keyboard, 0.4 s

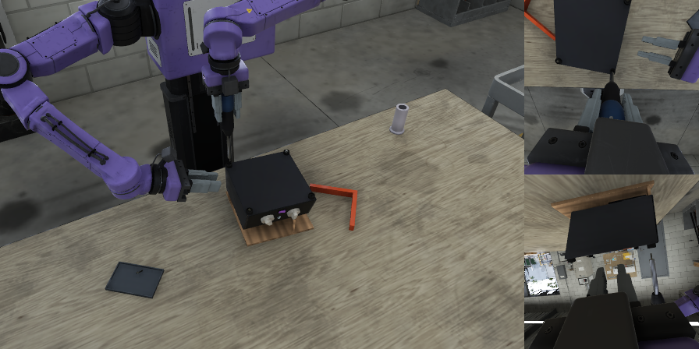R -110 768 799, 89 35 31, -33 0 95, 20. L -76 638 898, 0 100 0, -94 0 -34, 34. Base. Camera 919, 1 68 73, 100 -1 0

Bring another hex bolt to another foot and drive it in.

L> a2 f6 w1 x34
